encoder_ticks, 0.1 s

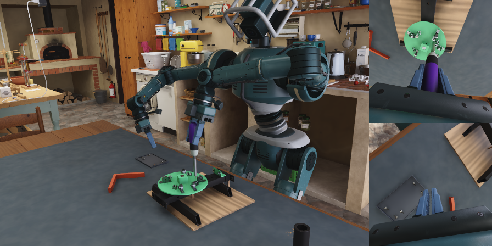R joints 65 75 -84 100 -73 71 -134, 382 -329 104, -12 42 -90, 49 81 31, 7. L joints 107 26 -105 109 -98 73 -106, 469 51 244, 34 -6 -94, 18 98 0, 29. Torso joints 401. Base. Camera 1094 800 584, -60 -75 -28, -77 63 -5
2792,2903,1097,3189,1219,2859,522,7,3261,2348,859,3289,935,2873,846,29,401,0,0,2048

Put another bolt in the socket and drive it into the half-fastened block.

2795,2923,1091,3194,1089,2870,438,9,3262,2349,859,3290,936,2874,846,0,401,0,0,2048
